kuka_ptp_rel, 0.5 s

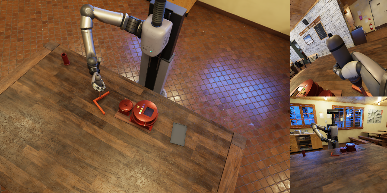R joints 128 54 14 114 88 -38 -94, 498 -100 216, 8 97 -23, 100 -7 3, 0, tips 13 38 102, 17 46 104, 3 46 103, -10 45 101. Torso joints 758. Base. Camera 973 336 1168, -50 -17 -85, -48 87 10

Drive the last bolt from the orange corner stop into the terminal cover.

PTP_REL {A1 3.23, A2 -7.64, A3 -0.17, A4 2.34, A5 -14.94, A6 -6.16, A7 9.20}
